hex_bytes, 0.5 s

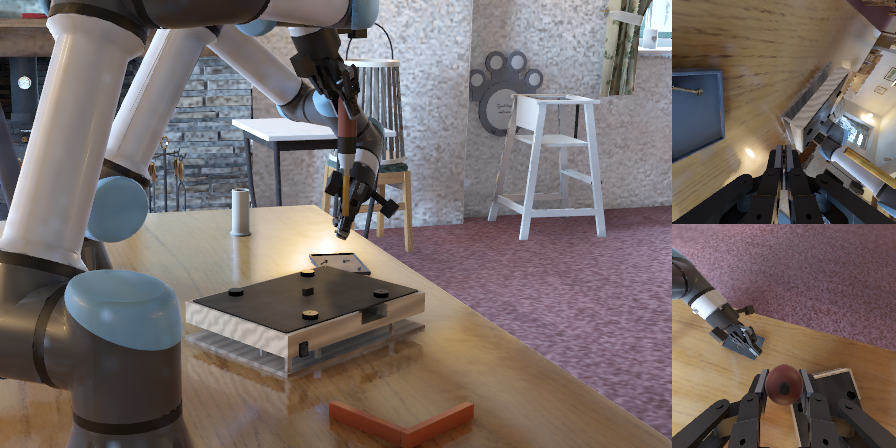R 17 182 1735, 39 88 26, 57 -1 -82, 33. L 23 427 1851, -17 52 -83, 37 -75 -55, 2. Camera 525, 0 22 98, 100 -2 0

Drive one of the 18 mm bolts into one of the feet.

800800800800800800BBB8068A587E6B97003D3FBB
